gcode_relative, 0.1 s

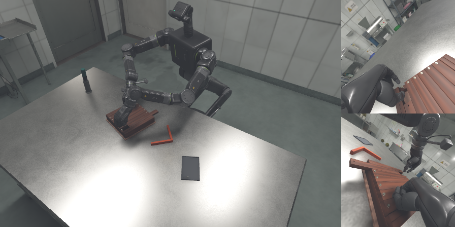R 572 75 37, 22 28 -93, 60 71 36, 0, tips 34 68 98, 21 43 63, 5 40 64, -10 38 59, -22 37 55. L 708 213 81, 0 0 -100, -100 -9 0, 12, tips 15 -27 124, 15 -65 125, 6 -44 75, -10 -40 66, -21 -39 60. Base. Camera 1042 1152 1059, -43 -59 -68, -81 59 1

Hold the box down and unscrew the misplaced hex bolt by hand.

T2 G91 G1 X3.0 Y1.6 Z-3.2 A0.0 B0.0 C0.0 S6.0
T2 M100 (thumb) 0.0 -2.0 0.0
T2 M100 (index) 0.0 2.0 0.0
